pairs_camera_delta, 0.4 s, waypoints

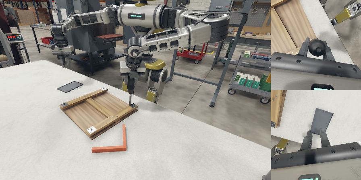R -433 -153 882, -4 87 48, -100 -4 -2, 24. L -23 -41 708, -11 59 80, 98 -5 17, 36. Base. Camera 481, 4 -87 -48

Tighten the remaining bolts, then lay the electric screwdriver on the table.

R: position x=+0 y=+0 z=+0 | L: position x=+0 y=-3 z=+0 rotation rx=+0.0 ry=+0.0 rz=-0.1 grip=-11 | base forward=+0 left=+0 turn_left=+0.0
